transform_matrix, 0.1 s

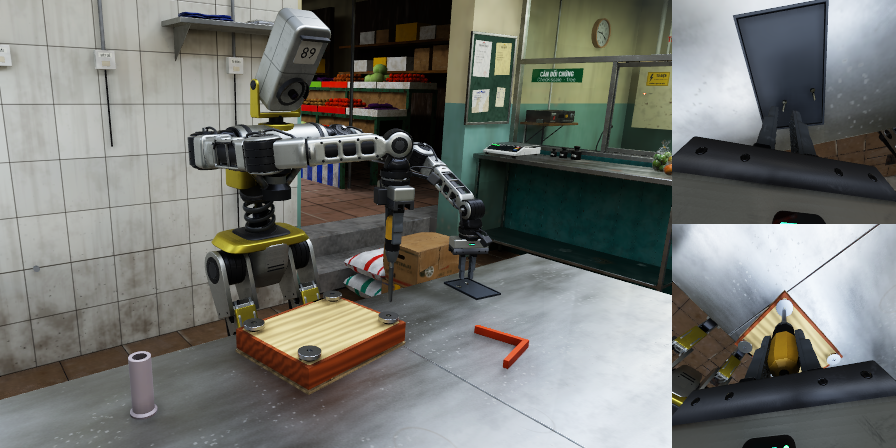R 534 -13 265, 0 0 -100, 91 -42 0, 31. L 399 463 32, -1 1 -100, -54 -84 0, 18. Base. Camera 1338 -854 587, -74 62 -25, 64 77 2
right matrix: 0.421 0.907 0.003 0.534 0.907 -0.421 0.005 -0.013 0.005 0.000 -1.000 0.265; gripper: 0.031
left matrix: 0.844 -0.536 -0.010 0.399 -0.536 -0.844 0.009 0.463 -0.013 -0.002 -1.000 0.032; gripper: 0.018
base: 0.000 0.000 0.000

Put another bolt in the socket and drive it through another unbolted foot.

right matrix: 0.421 0.907 0.003 0.534 0.907 -0.421 0.004 -0.013 0.005 0.001 -1.000 0.265; gripper: 0.000
left matrix: 0.843 -0.537 -0.001 0.400 -0.537 -0.843 0.000 0.462 -0.001 0.001 -1.000 0.032
